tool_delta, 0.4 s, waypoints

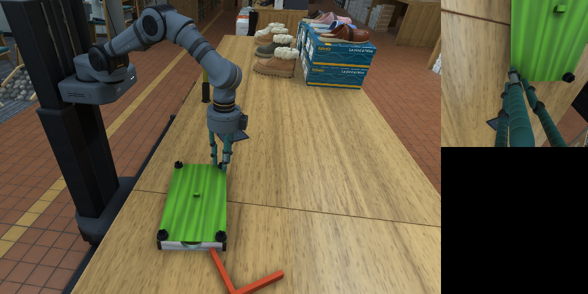R 17 553 711, 0 100 -1, -72 -1 -70, 35. Base. Camera 610, 1 57 82, 100 -2 0

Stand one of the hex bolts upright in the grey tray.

R485472473500500491507
